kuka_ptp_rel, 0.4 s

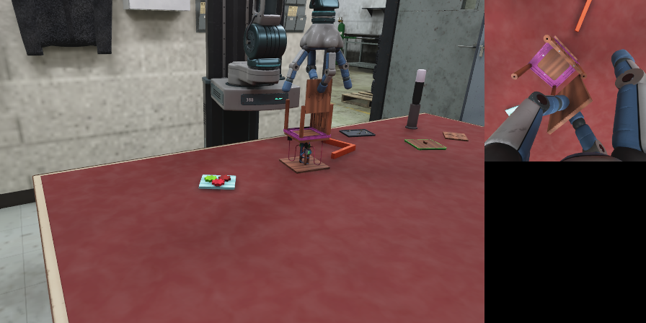R joints -5 -6 -3 120 0 61 4, 523 73 1006, 3 0 -100, 99 11 3, 0, tips 0 -5 157, 97 0 156, 0 14 158, -97 0 156. Torso joints 593. Base. Camera 1449 -400 1169, -90 25 -36, 27 96 2

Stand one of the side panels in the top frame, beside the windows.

PTP_REL {A1 0.00, A2 1.24, A3 13.51, A4 -9.17, A5 -1.76, A6 4.78, A7 0.27}
